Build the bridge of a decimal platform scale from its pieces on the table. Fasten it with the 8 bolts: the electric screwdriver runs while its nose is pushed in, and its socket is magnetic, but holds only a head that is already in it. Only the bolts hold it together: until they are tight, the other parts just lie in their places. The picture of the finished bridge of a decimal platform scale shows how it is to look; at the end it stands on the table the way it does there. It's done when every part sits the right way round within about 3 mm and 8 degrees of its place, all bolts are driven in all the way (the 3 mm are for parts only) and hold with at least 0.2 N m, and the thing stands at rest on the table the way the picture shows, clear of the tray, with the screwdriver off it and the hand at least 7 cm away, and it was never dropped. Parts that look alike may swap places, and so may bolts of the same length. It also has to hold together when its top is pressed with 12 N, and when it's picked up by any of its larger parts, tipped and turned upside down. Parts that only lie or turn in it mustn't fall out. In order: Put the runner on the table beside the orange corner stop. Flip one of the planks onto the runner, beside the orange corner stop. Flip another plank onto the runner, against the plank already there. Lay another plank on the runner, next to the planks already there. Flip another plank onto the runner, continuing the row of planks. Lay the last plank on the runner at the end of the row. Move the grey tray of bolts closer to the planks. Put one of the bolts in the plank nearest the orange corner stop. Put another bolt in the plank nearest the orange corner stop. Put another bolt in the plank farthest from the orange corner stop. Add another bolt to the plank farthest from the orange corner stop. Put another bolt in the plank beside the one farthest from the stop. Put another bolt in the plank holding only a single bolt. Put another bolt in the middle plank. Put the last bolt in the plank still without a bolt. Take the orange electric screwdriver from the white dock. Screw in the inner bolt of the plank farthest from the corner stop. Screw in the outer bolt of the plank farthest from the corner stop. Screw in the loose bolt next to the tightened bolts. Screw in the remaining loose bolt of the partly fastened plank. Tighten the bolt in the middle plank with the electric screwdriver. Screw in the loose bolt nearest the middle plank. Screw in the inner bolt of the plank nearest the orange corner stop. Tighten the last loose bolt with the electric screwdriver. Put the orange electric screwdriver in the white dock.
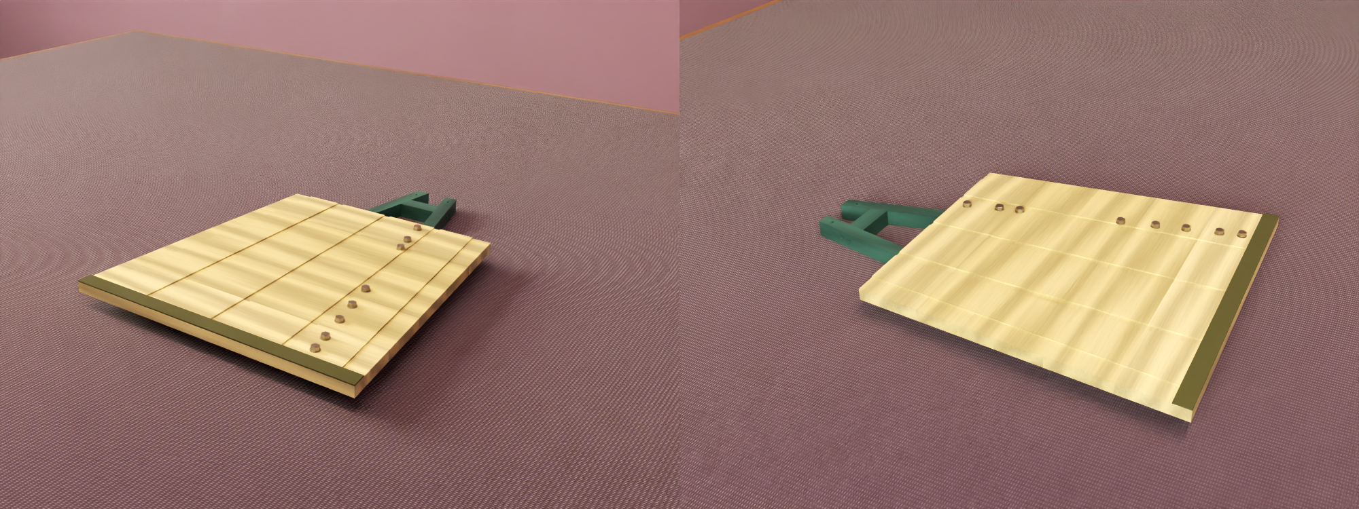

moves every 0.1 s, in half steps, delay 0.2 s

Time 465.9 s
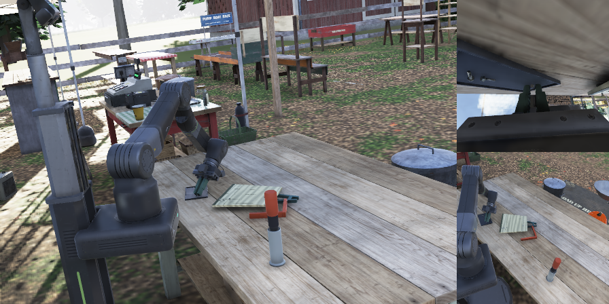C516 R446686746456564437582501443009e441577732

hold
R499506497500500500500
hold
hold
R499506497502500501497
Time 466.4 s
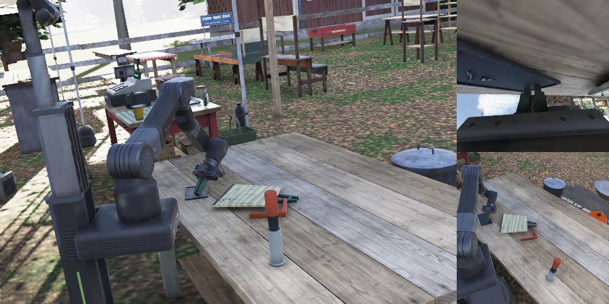C516 R446686746456564437582501443006e440577732

R499506497502500501505
hold
R499506497501500498500
hold
hold
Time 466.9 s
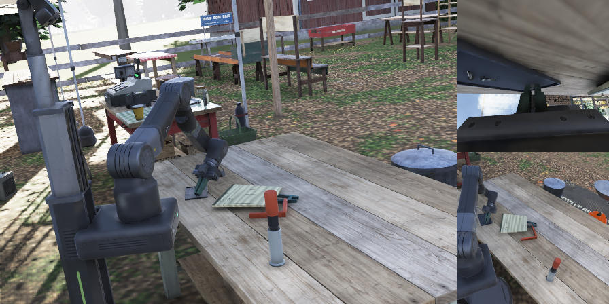C516 R446686746455564437582501443006e441577732

hold
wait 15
R499498497503500499500
R503476495505498498500
R511456487509494495500
R524462478516486490500
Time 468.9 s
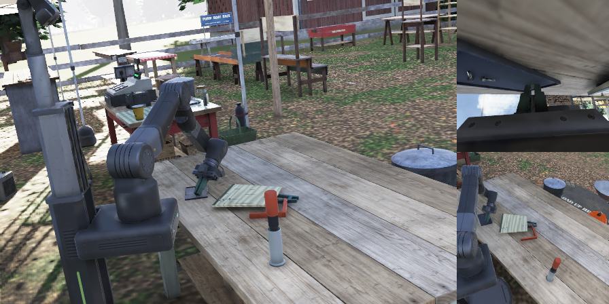C516 R446686746456564437582501443006e440576732

R535482470525482485500
R536492467528480485500
R536494467529478485500
R535496468529478485500
R536496471531480486500
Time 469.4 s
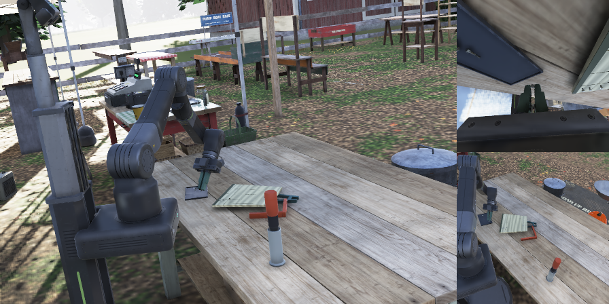C516 R453679740470578445589501454006e439559725

R536494471530480488500
R535494468531480491500
R535494468531480491500
R535494470531480491500
R535492470532478493500
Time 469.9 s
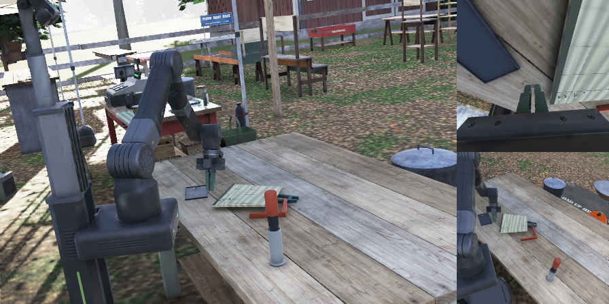C516 R463678732489593466596501472006e439544714

R535492470533478496500
R534492472533480496500
R532492471532480498500
R530492470531480500500
R530492470531480500500
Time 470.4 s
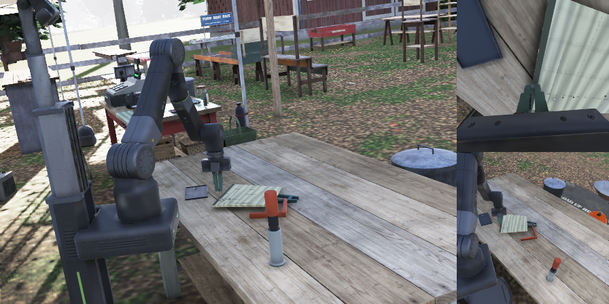C516 R472676724498600494600501492006e443534702

R528492469533480501500
R528490469532480502500
R530490470531480504500
R529492472530478506500
R526494475530478508500
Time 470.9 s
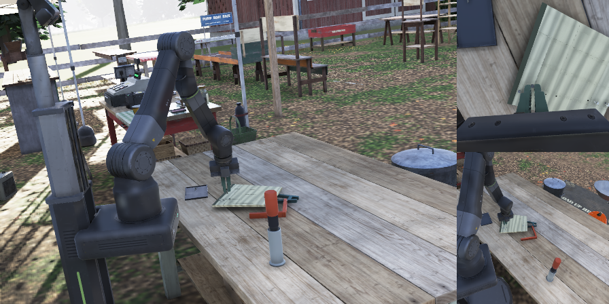C516 R480674716497597524599500511006e454529690

R520502477526482506500
R514518485518488504500
R505528494508494502500
R499520497
hold
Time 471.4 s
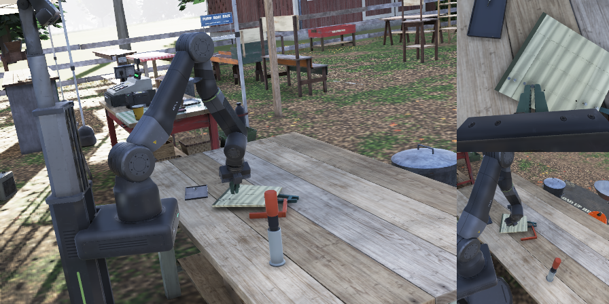C516 R487675710487589545596500526006e471532678

hold
hold
hold
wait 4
R498498499502500501500
hold
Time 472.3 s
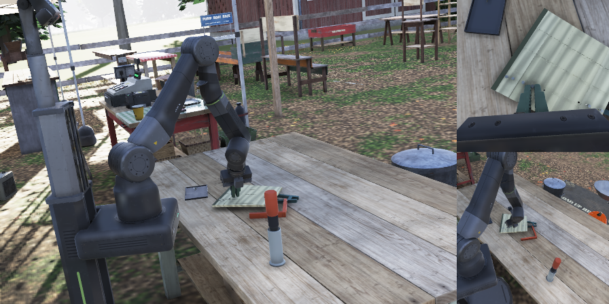C516 R487677709487588545596500527006e473534678

hold
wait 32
R499504497
R500514496
R500514496
R500508500
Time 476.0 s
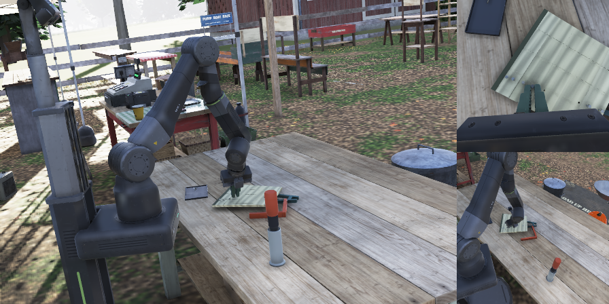C516 R487678710486588546596501527006e474535678

hold
R496502503
hold
R499500497
hold
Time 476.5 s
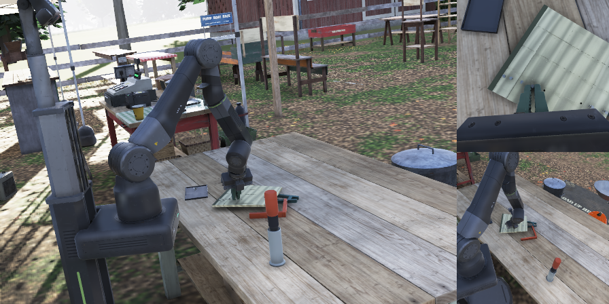C516 R487680710486588546596501527006e476537679

R499500497
hold
hold
hold
hold
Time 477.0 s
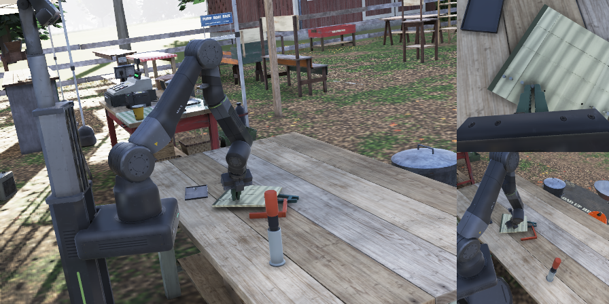C516 R487681710486588546596501527006e476537679

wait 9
R499500497
R499502497501500498514
R499502497501500498507
hold
hold
hold
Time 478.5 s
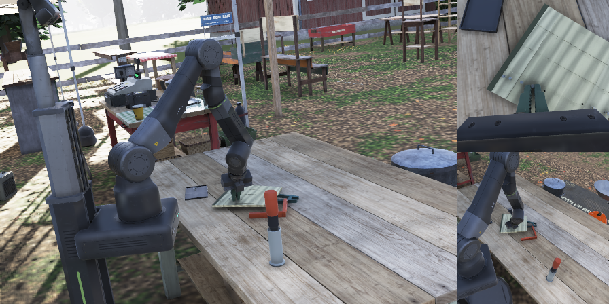C516 R487681710487588546596500527006e476537679

hold
hold
hold
hold
hold
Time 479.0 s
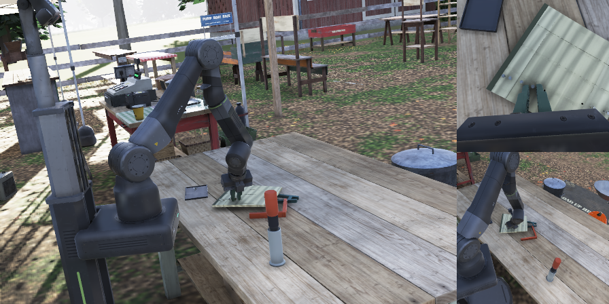C516 R487681710487588546596500527013e476537679

hold
hold
hold
hold
hold
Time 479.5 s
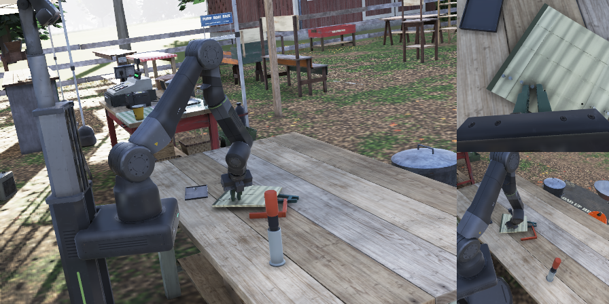C516 R487681710487588546596500527013e476537679

hold
hold
hold
hold
hold
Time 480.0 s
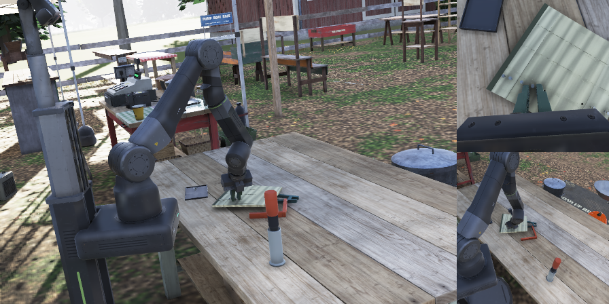C516 R487681710487588546596500527013e476537679

hold
hold
hold
hold
hold
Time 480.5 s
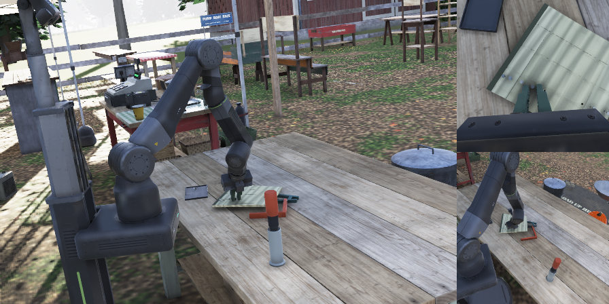C516 R487681710487588546596500527013e476537679

hold
hold
hold
hold
hold
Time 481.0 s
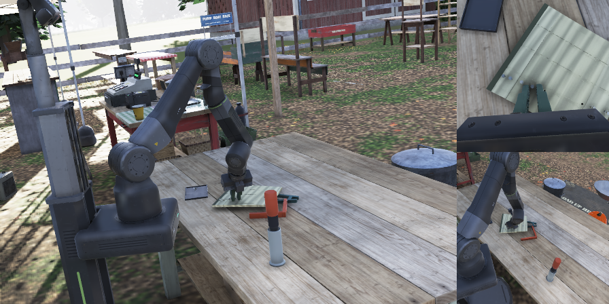C516 R487681710487588546596500527013e476537679

R496488503498500499500
R492466507498502499500
R480458523494506499500
R460474550487512498500
R444492573482516496500
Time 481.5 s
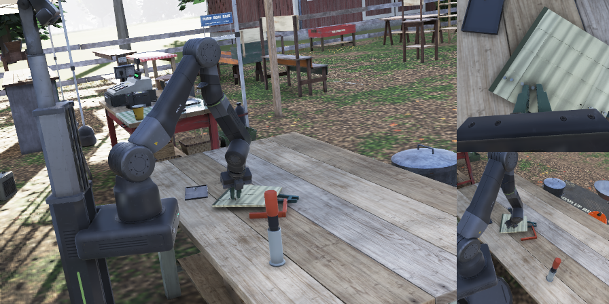C516 R487678711487588545596500527013e473535679

R436500580480518495500
R435502579480518495500
R435502578481518497500
R437502578481520497500
R439502579481520497500
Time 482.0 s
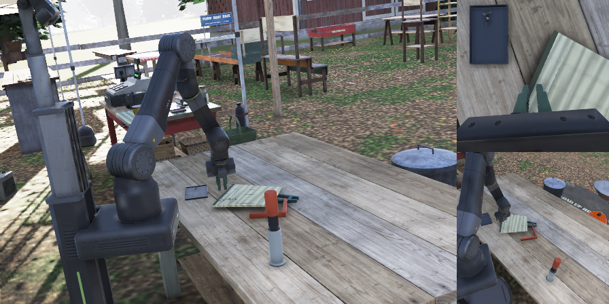C516 R473675729495595532599500513013e451531695

R436504580480520499500
R439502579480520499500
R440502578480518499500
R438502577481518502500
R445506567483516503500
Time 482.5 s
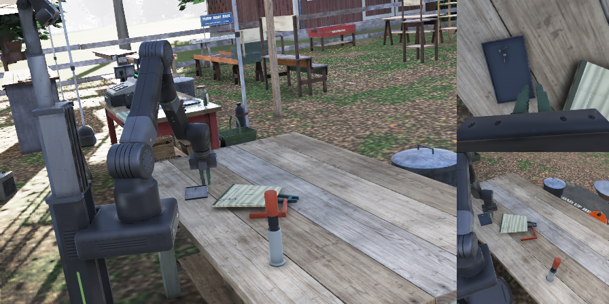C516 R456676751500599514600500496013e430536709

R461514548488512503500
R476516526495508502500
hold
R498500499500500500500
R501498498
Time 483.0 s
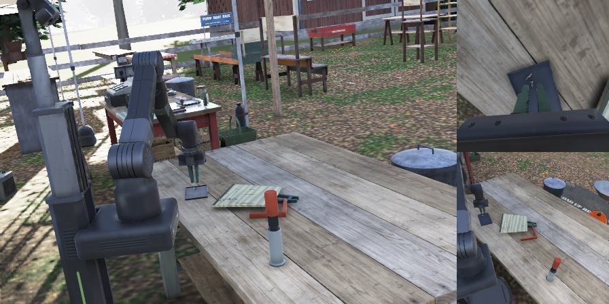C516 R444679767500600500599500483013e421544719

hold
hold
hold
hold
hold
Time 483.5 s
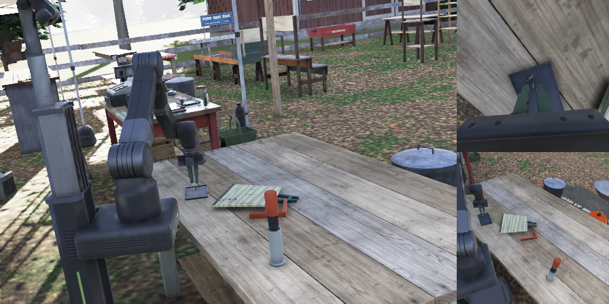C516 R443679767500600500599500483013e421545719

hold
hold
hold
hold
hold
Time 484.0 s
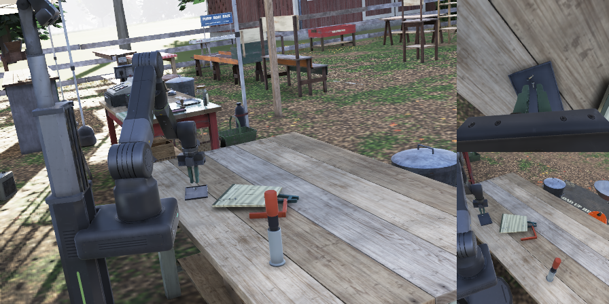C516 R443679767500600500599500483013e421545719

hold
hold
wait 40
R501500498
R501514494
R499530488
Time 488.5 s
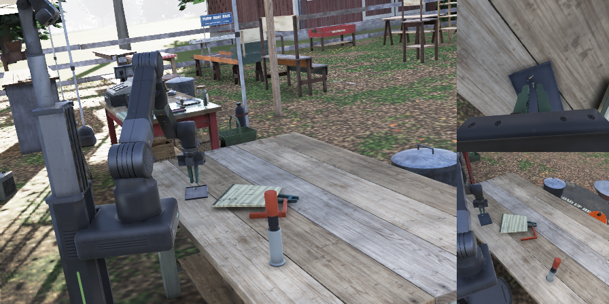C516 R443679767500600500599500483013e421545719

R498530490
R499522493
R500516496
R499512497
hold
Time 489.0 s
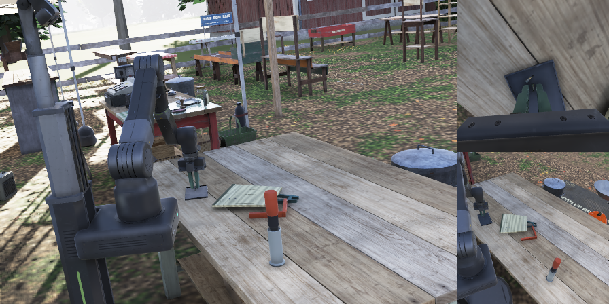C516 R443685765500600500599500483013e422548721

hold
R501500498500500500497
hold
hold
hold
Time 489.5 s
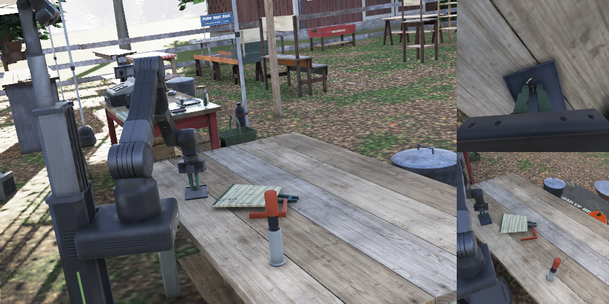C516 R443687765500600500599500483013e422549722

hold
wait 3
R501498498500500500497
hold
hold
hold
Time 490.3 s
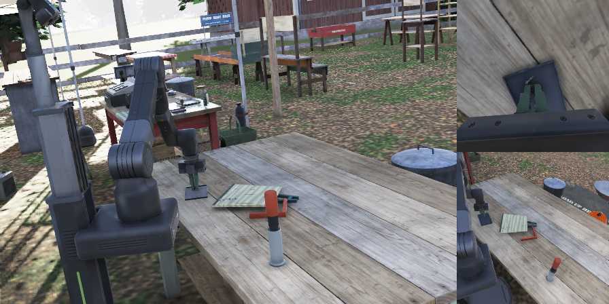C516 R443687765500600500599500483006e422549722

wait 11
R498496499
R498476499502506501500
R499456497502512501500
R501460494500522500500
R499480493500532500500
R499494493500536500500
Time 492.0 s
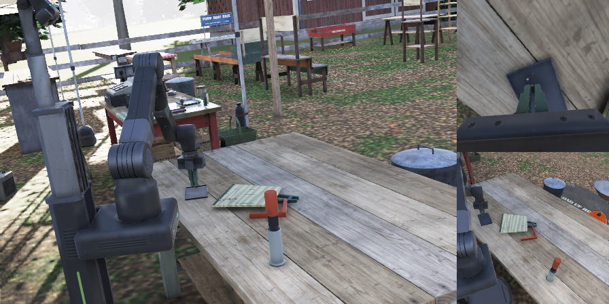C516 R443681765499600501597501477006e421546720

R499498493499538502500
R502500492499538502500
R502500492500536500500
R502500492500536500500
R499500493500538500500
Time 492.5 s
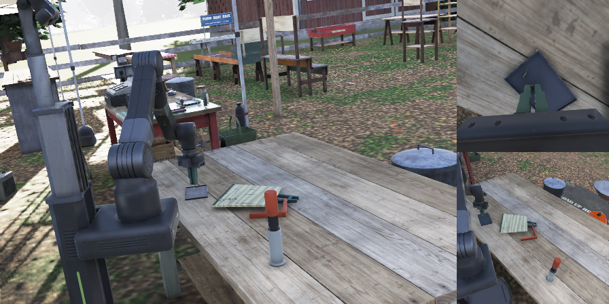C516 R443680763499600500584501446006e421544718

R501500494500538500500
R501500494500536500500
R502500492500536500500
R500500491500538500500
R499498493500538500500
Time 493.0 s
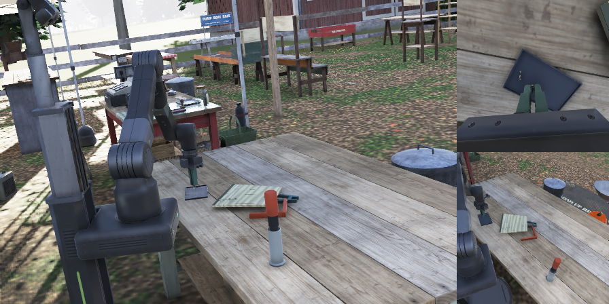C516 R443680762499600501560501420006e422543718

R499498493500536500500
R501500494500536500500
R501500494501538498500
R500500491500538500500
R500498491500536500500
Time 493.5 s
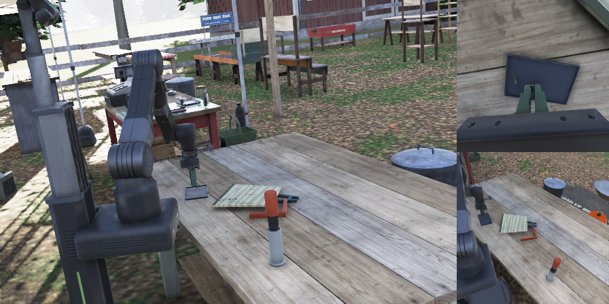C516 R443681760499600501529501404006e422543717

R502500492500538500500
R499500493500538500500
R499500493500536500500
R499502493500536500500
R500508496502528501500
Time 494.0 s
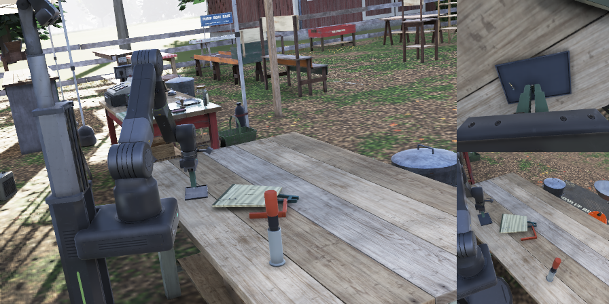C516 R443681759500600500493500400006e422542717

R500516496502518501500
R500518496500510500500
R502518496500506500500
R501516498
R501516498500502500505
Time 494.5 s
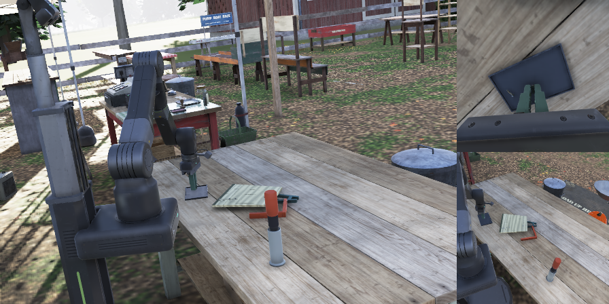C516 R443684758499600501474501403006e422544718

hold
hold
hold
R499500497
hold
